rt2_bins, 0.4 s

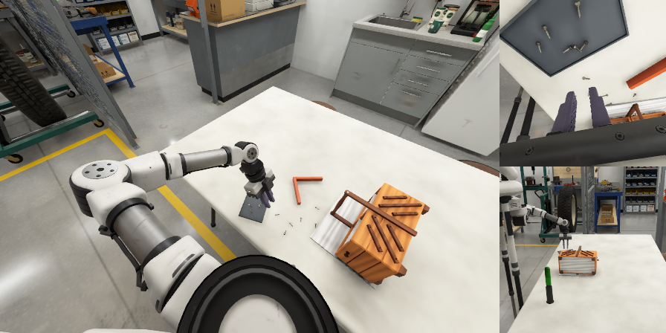R 614 -31 72, -25 -41 -88, 86 -52 0, 20. Base. Head 5 49. Camera 247 8 690, 65 6 -76, 9 -100 0

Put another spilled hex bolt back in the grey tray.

0 114 62 129 122 132 80 208 128 128 128 128 128
